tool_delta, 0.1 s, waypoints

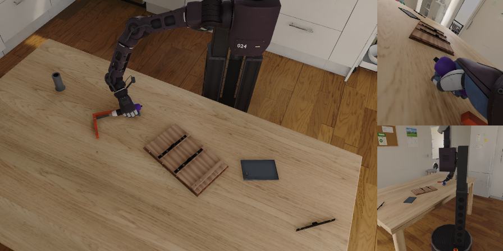R -178 1212 994, 30 95 -7, 37 -18 -91, 0, tips 30 51 87, 16 29 63, 4 27 62, -8 24 58, -18 24 54. Base. Camera 1208, 4 79 62, 100 -6 0

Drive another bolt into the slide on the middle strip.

R500495499510501502500t498510494i500509479m501512485r499511485l501510485 B500500500
